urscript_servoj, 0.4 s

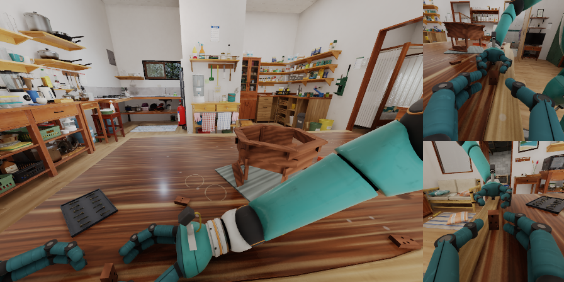R joints 71 24 -112 68 -143 -48 -63, 366 121 31, -17 98 -12, 99 17 0, 34, tips 0 -26 146, 12 25 147, -12 25 147. L joints 39 68 -82 85 13 58 122, 351 207 44, 17 -98 -11, -98 -17 0, 40, tips 0 29 146, 12 -28 146, -12 -28 146. Torso joints 484. Base. Head -5 20. Camera 201 -9 321, 93 -9 -34, -9 -100 0
servoj([1.2421, 0.4130, -1.9582, 1.1856, -2.4991, -0.8426, -1.0942]) # right
rq_move(186) # right
set_thumb([0.000, -0.026, 0.146]) # right
set_index([0.012, 0.025, 0.147]) # right
set_middle([-0.012, 0.025, 0.147]) # right
servoj([0.6729, 1.1940, -1.4398, 1.4813, 0.2338, 1.0145, 2.1224]) # left
rq_move(174) # left
set_thumb([0.000, 0.029, 0.146]) # left
set_index([0.012, -0.028, 0.146]) # left
set_middle([-0.012, -0.028, 0.146]) # left
set_torso([0.484])
set_base([0.000, 0.000, 0.0000])
set_head([-0.0946, 0.3512])

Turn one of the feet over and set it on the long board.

servoj([1.2746, 0.5376, -1.9776, 1.2851, -2.5154, -0.8772, -1.0916]) # right
servoj([0.6728, 1.1936, -1.4400, 1.4791, 0.2335, 1.0168, 2.1226]) # left
set_thumb([0.000, 0.029, 0.145]) # left
